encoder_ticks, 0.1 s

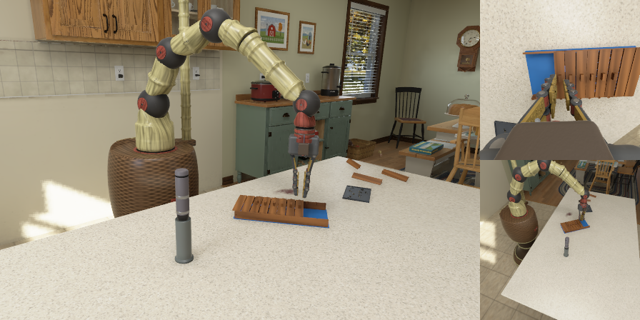R joints -16 29 28 73 0 50 68, 670 184 93, 0 0 -100, -79 -62 0, 14. Torso joints 154. Base. Camera 1309 -644 474, -72 64 -27, 66 75 2
1866,2375,2367,2883,2046,2613,2820,14,154,0,0,2048

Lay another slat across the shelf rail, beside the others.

1865,2376,2367,2882,2045,2613,2822,14,154,0,5,2048
